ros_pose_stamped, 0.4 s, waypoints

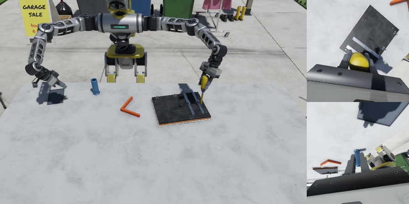R 474 -312 137, -37 45 -82, -77 -64 0, 14. L 534 505 191, 21 -30 -93, -82 -57 0, 37. Base. Camera 1570 227 978, -75 0 -66, -1 100 0
right_pose: {position: {x: 0.4744, y: -0.3123, z: 0.1368}, orientation: {x: -0.862, y: 0.407, z: 0.274, w: 0.129}}
right_gripper: {position: 0.0142}
left_pose: {position: {x: 0.5335, y: 0.5054, z: 0.1905}, orientation: {x: 0.870, y: -0.455, z: 0.169, w: 0.086}}
left_gripper: {position: 0.0372}
base: {forward: 0.0000, left: 0.0000, turn_left: 0.000}

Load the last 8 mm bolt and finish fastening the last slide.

right_pose: {position: {x: 0.4742, y: -0.3124, z: 0.1369}, orientation: {x: -0.862, y: 0.407, z: 0.274, w: 0.130}}
left_pose: {position: {x: 0.5337, y: 0.5045, z: 0.1819}, orientation: {x: 0.870, y: -0.455, z: 0.169, w: 0.086}}
left_gripper: {position: 0.0275}
